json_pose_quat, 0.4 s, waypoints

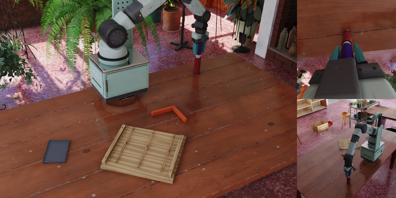R -36 540 147, 0 0 -100, 7 -100 0, 44. Camera 1553 -698 1068, -73 42 -54, 48 88 2
{"arm": {"position": [-0.036, 0.540, 0.147], "rotation": [0.001, 0.999, 0.033, 0.002], "gripper": 0.044}}

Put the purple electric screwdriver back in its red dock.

{"arm": {"position": [-0.036, 0.540, 0.151], "rotation": [0.000, 0.999, 0.032, 0.003], "gripper": 0.055}}
